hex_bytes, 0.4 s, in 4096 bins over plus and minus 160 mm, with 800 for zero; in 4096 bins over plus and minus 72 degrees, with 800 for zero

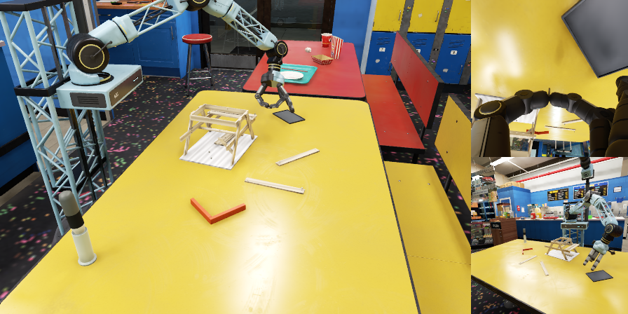R 157 658 1645, -14 88 -46, 98 4 -21, 0, tips 0 -13 158, 30 111 168, 0 10 160, -30 111 167. Base. Camera 729, 0 49 87, 100 1 0

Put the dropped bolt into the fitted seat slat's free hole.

56947F8547F46467CDFFF800800800800800800800800800800800800800800800
